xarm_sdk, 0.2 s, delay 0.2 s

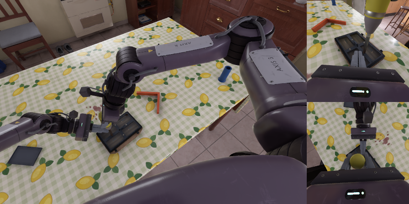R 437 63 171, 9 47 -88, 98 -18 0, 37. L 465 83 39, -22 -86 -46, -97 26 -1, 1. Base. Head -20 55. Camera 122 -24 674, 54 -20 -82, -34 -94 0
right.set_servo_cartesian([436.5, 63.2, 170.5, 179.8, -28.3, 79.5])
right.set_gripper_position(283)
left.set_servo_cartesian([464.9, 82.9, 39.1, -179.4, -62.4, -105.4])
left.set_gripper_position(5)
base.move(0.0, 0.0, 0.0)
head.move(-20.1, 55.0)

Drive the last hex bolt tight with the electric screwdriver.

right.set_servo_cartesian([438.3, 71.4, 171.5, 180.1, -25.2, 79.5])
right.set_gripper_position(0)
left.set_servo_cartesian([464.9, 83.9, 36.7, -179.7, -61.9, -105.0])
left.set_gripper_position(41)
base.move(0.0, 0.1, 0.0)
